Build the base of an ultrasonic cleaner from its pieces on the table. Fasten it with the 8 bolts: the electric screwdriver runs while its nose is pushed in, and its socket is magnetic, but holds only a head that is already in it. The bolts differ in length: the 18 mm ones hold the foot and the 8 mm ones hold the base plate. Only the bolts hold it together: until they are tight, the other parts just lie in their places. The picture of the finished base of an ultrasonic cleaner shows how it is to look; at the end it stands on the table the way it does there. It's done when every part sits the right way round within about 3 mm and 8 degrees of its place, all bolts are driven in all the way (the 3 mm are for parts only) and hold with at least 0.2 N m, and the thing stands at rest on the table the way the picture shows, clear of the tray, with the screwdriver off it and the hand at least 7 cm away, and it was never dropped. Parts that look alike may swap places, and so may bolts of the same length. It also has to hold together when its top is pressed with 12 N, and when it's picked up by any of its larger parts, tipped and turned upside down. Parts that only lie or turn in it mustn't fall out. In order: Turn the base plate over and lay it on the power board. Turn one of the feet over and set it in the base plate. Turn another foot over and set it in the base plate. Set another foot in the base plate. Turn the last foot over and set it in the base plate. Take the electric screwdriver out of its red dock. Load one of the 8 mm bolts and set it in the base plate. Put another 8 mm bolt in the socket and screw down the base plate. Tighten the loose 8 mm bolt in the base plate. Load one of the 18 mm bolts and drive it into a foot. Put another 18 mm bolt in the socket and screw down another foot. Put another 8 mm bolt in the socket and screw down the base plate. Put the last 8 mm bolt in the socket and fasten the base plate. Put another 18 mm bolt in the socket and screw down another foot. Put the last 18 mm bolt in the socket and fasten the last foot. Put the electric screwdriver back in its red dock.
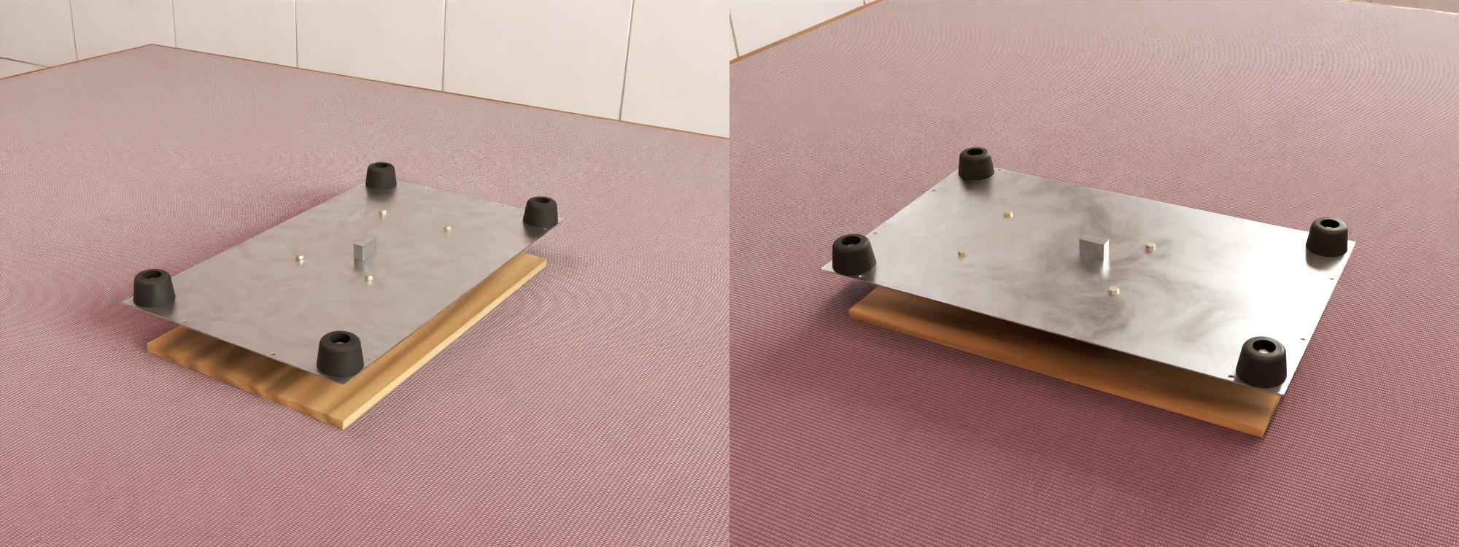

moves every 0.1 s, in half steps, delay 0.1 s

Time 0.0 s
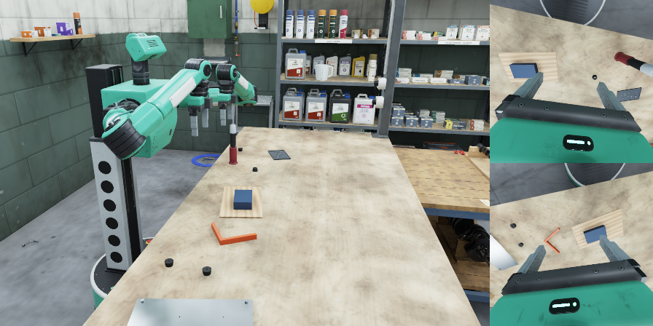C520 R458594588500600500521500598110e409580521 L478607673499600501521500598110e501592754

R498498502 L498498502
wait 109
B500499500
B500494500
B500487500
B500479500
B500472500
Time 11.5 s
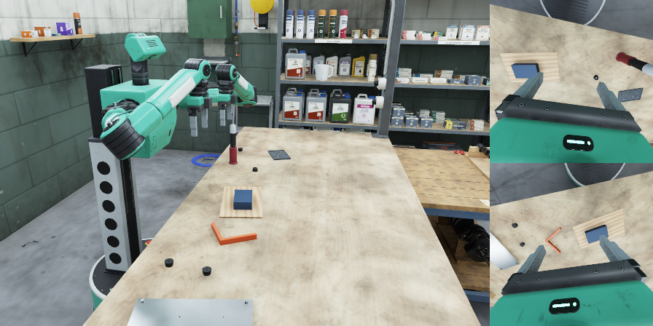C520 R457594585500600500521500598110e409580518 L477607670499600500521500598110e500592751

B500465500
B500459500
B500453500
B500447499
B500442499
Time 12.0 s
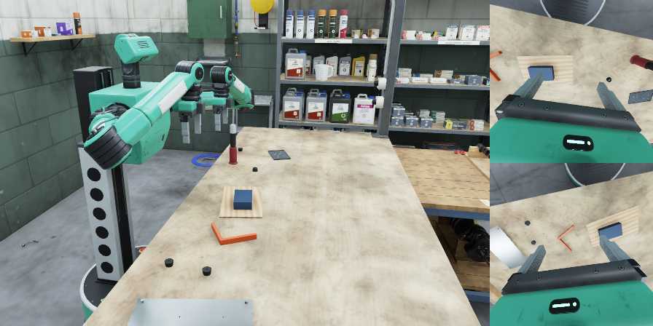C520 R453594564500600500521500598110e405580499 L473607649499600500521500598110e496592732

B500438500
B500435500
B500431499
B500429499
B500428500
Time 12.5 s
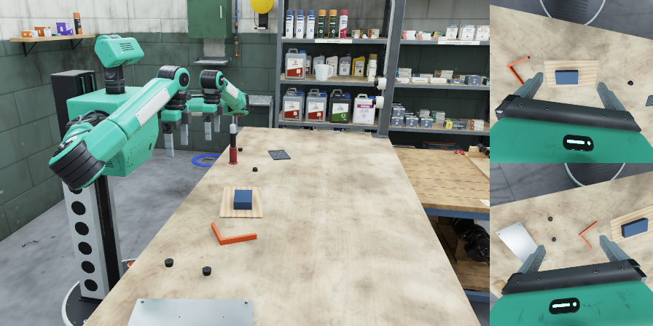C520 R446594530500600500521500598110e398580466 L466607614499600500521500598110e490592698

B500427500
B500427500
B500428499
B500430499
B500432500
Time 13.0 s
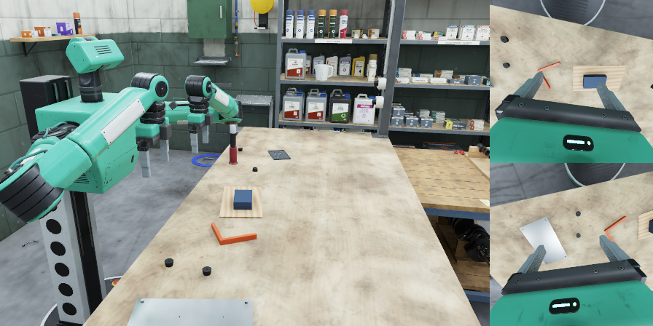C520 R437594491500600500521500598110e389580428 L458607576499600501521500598110e482592660

B500437500
B500440499
B500444499
B500449500
B500454500
